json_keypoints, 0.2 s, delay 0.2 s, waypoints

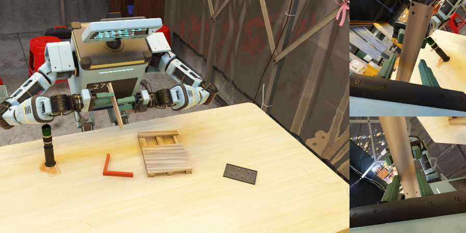R 415 -104 320, 1 100 -2, -51 -1 -86, 38. L 451 -74 300, 0 -100 0, -50 0 -86, 52. Base. Camera 1783 -512 1150, -74 40 -54, 42 90 9
{"right": {"points": [414.1, -224.2, 322.3, 429.3, -103.9, 345.1, 400.2, -104.6, 295.4]}, "left": {"points": [450.5, 45.8, 300.1, 432.6, -74.1, 269.0, 468.7, -74.2, 330.8]}, "base": [0.0, 0.0, 0.000]}

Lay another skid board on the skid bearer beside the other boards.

{"right": {"points": [414.5, -194.8, 320.1, 426.2, -74.9, 298.9, 402.5, -88.9, 260.1]}, "left": {"points": [447.6, 100.6, 284.0, 429.5, -19.3, 252.8, 465.9, -19.5, 314.4]}, "base": [-0.5, 0.2, 0.000]}
